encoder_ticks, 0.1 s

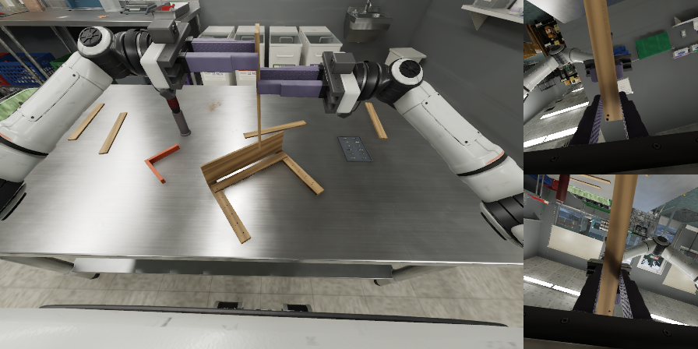R joints 61 37 -48 90 138 -53 107, 510 9 334, 0 100 0, -98 0 -17, 30. L joints 66 43 -48 91 144 -56 109, 502 30 379, 0 -100 0, 99 0 17, 30. Torso joints 281. Base. Head 2 51. Camera 146 2 485, 63 2 -78, 3 -100 0
2742,2469,1500,3074,3618,1441,3270,30,2801,2538,1497,3084,3690,1411,3293,30,281,0,0,2048,2068,2626

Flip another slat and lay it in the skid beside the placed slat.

2742,2469,1500,3074,3618,1442,3270,24,2801,2538,1497,3084,3691,1411,3293,46,281,0,0,2048,2068,2626
